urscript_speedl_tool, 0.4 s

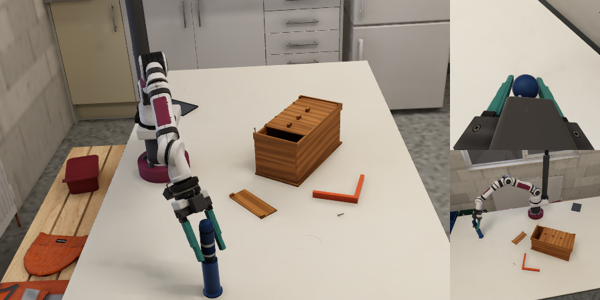R -97 842 1026, 30 87 -40, -80 0 -60, 50. Camera 975, -4 49 87, 100 8 0

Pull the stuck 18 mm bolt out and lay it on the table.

speedl(in_tool([0.000, 0.000, 0.001, 0.00, 0.00, 0.00]), a=5)
rq_move(225)
